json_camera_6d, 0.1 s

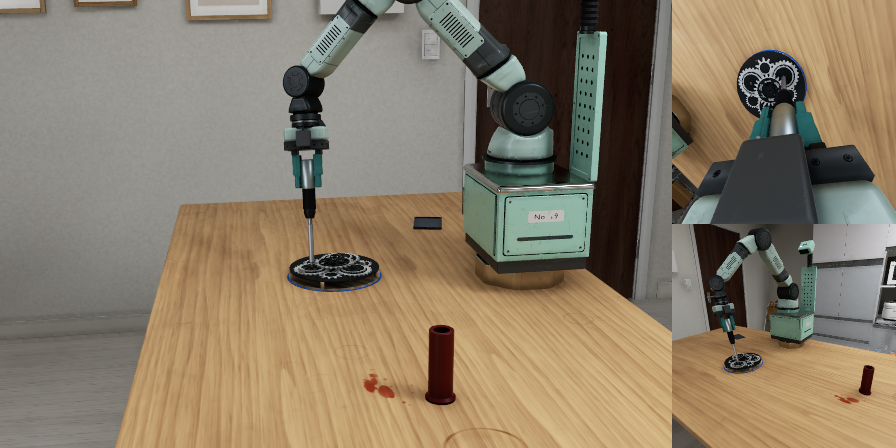R -62 -94 1800, 4 100 4, -99 4 14, 34. Camera 594, -2 -97 -26
{"arm": {"position": [-0.062, -0.094, 1.800], "rotation": [-0.141, 0.044, -0.989, -0.989, 0.038, 0.143], "gripper": 0.034}}

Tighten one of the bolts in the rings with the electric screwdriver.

{"arm": {"position": [-0.062, -0.093, 1.800], "rotation": [-0.141, 0.043, -0.989, -0.989, 0.038, 0.143], "gripper": 0.000}}
